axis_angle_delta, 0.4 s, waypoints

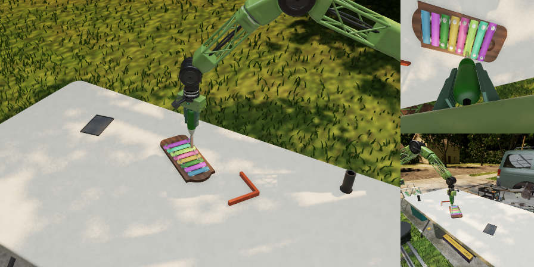R 1034 85 145, -1 0 -100, 89 -45 0, 36. Base. Camera 812 1473 1123, 11 -80 -59, -99 -14 1

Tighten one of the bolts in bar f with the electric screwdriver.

position: -0.1 0.0 0.5; rotation: 0.57 0.76 -0.30 0.2; gripper: 2.0
base: 0.1 0.0 0.0
